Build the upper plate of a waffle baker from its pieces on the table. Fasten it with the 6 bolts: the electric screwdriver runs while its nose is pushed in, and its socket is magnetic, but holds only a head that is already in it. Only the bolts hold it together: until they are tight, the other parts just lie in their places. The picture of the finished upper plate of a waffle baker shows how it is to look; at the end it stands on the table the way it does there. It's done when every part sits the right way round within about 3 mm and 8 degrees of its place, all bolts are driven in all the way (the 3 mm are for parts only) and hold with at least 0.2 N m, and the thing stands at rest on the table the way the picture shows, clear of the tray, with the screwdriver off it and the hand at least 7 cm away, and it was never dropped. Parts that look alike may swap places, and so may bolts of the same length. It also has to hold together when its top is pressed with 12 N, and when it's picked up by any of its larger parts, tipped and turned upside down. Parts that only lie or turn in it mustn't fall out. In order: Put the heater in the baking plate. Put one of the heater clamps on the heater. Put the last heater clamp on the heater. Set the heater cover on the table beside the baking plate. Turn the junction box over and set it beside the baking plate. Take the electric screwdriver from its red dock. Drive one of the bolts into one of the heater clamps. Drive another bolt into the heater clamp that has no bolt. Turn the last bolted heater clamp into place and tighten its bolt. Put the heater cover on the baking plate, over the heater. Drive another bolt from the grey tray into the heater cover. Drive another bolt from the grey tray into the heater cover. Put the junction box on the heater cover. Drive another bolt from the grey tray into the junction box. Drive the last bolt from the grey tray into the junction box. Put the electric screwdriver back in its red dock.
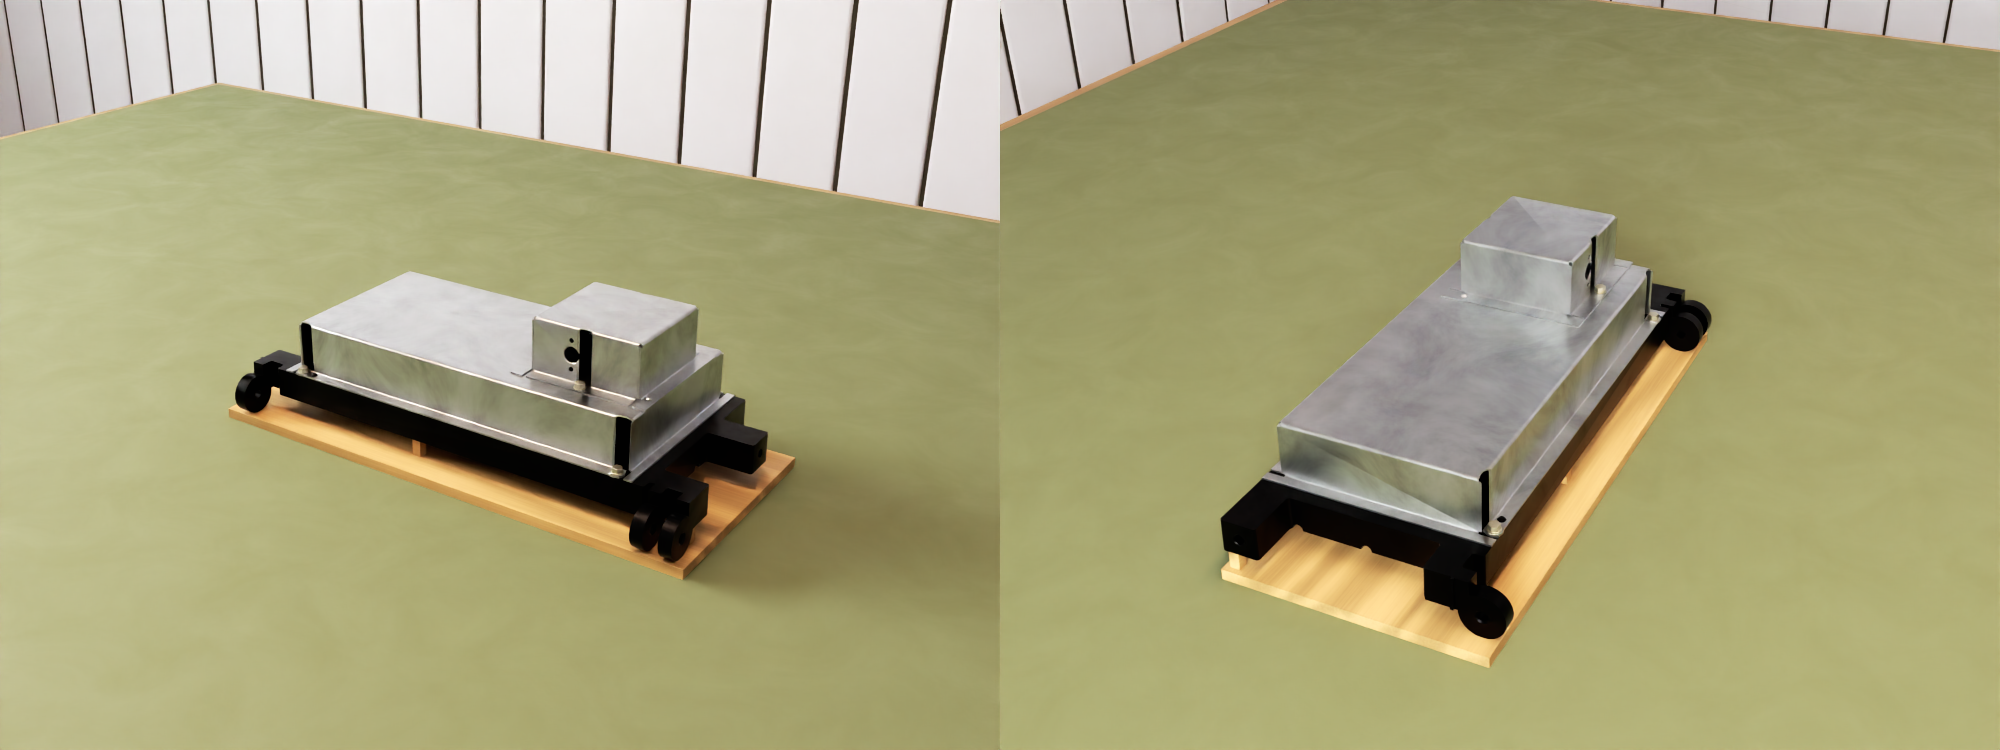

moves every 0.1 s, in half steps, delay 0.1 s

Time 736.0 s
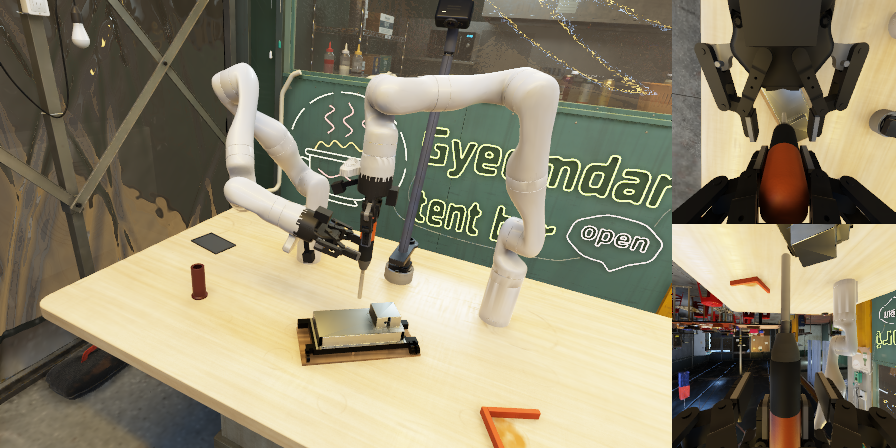C525 R527608450593525474527500596066e438529522 L528598451500600501528499596035e606514465

R519504497
R512504498
R508502498
R504502498
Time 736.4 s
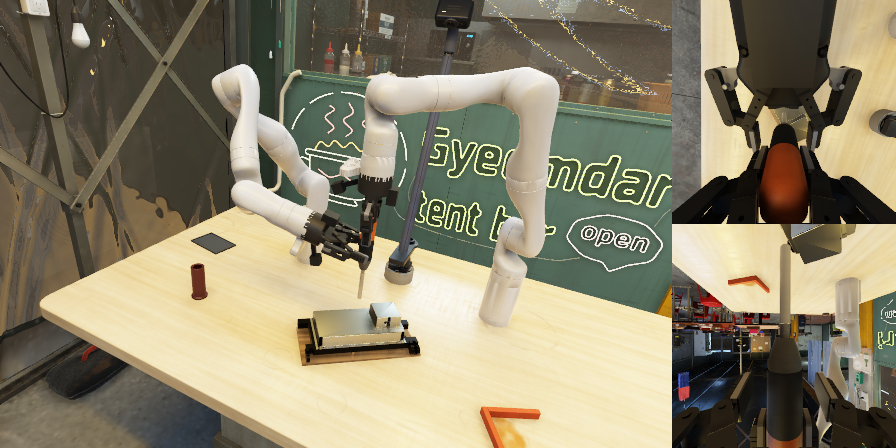C525 R531609450593525473528500596066e438529520 L528599451500600501528499596035e607514465

R502500499
hold
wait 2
R500500500500500500460
R500500500500500500460
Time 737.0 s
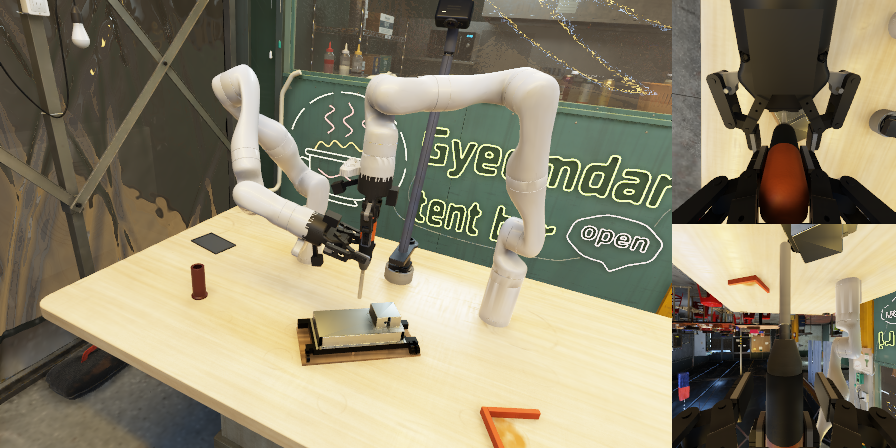C525 R531609449593525473528500596066e439530520 L528598451500600501528499596035e607514465

R500500500500500500460
R500500500500500500460
R500500500500500500466
L500500500
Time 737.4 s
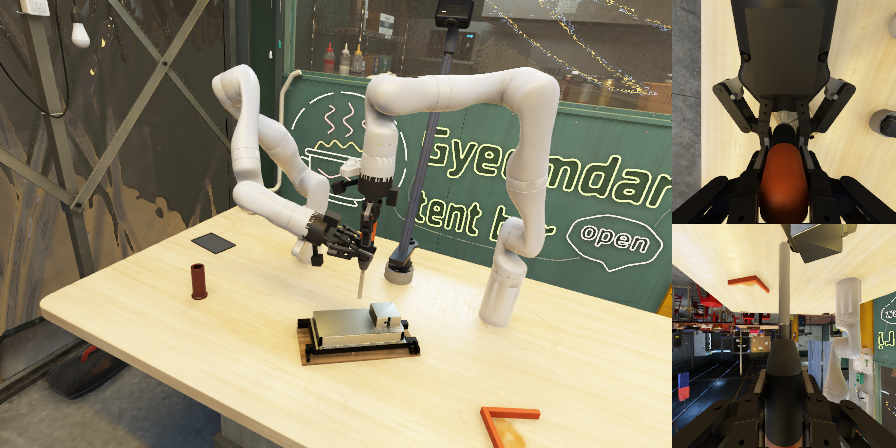C525 R531610449593525473528500596034e439530520 L528599451500600501527499596035e607513465

hold
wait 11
L500500500500500500531
hold
hold
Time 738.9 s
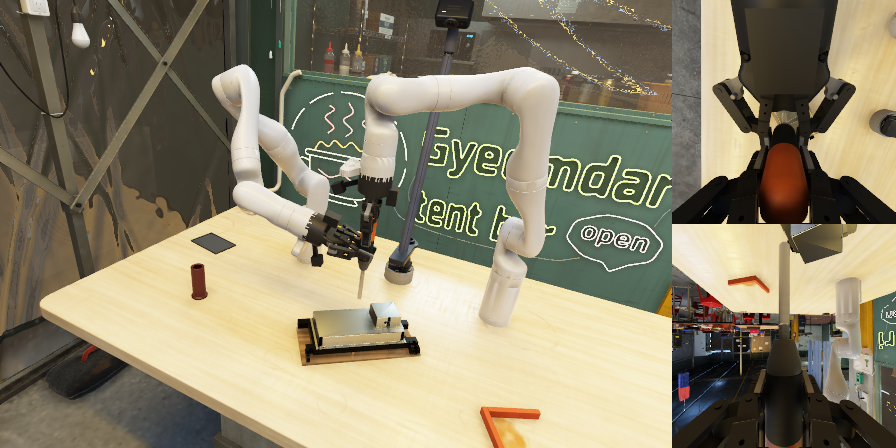C525 R531610449593525473528500596034e439530520 L528599451500600501528499596036e607514465

hold
hold
hold
hold
L500494500
